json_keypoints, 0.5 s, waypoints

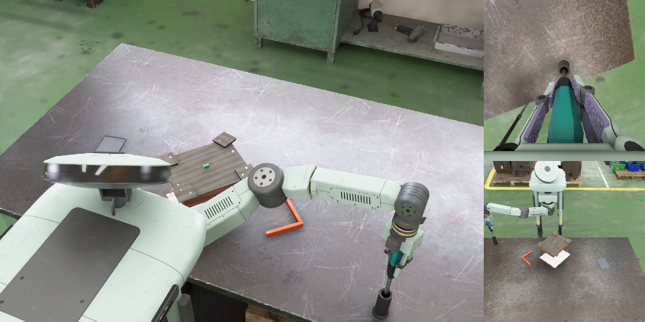R 488 -579 236, 0 -1 -100, -42 -91 1, 27. Base. Camera -470 -560 1448, 67 29 -69, 39 -92 -1
{"arm": {"points": [488.4, -577.7, 355.9, 498.0, -558.1, 235.6, 478.5, -600.5, 236.2]}, "base": [0.0, 0.0, 0.000]}

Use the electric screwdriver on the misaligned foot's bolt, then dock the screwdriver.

{"arm": {"points": [487.6, -578.2, 304.0, 491.6, -570.5, 183.8, 483.2, -588.6, 184.1]}}
